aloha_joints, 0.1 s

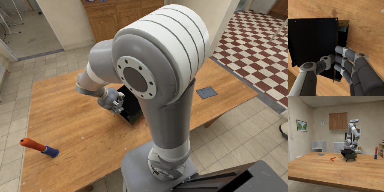R joints -42 6 -14 129 -41 58 -85, 439 93 171, 14 -32 -94, -38 86 -35, 0, tips 0 -14 174, 30 6 178, 0 6 177, -30 6 177. Torso joints 673. Base. Camera 8 125 775, 56 -26 -79, -42 -91 0
[-0.728, 0.110, -0.249, 2.245, -0.710, 1.018, -1.477, 0.00, 0.000, -0.014, 0.174, 0.030, 0.006, 0.178, 0.000, 0.006, 0.177, -0.030, 0.006, 0.177, 0.673, 0.000, 0.000, 0.000]

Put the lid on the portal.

[-0.731, 0.133, -0.241, 2.216, -0.686, 1.021, -1.486, 0.00, 0.000, 0.010, 0.161, 0.030, -0.005, 0.172, 0.000, -0.006, 0.171, -0.030, -0.005, 0.172, 0.673, 0.000, 0.000, 0.000]
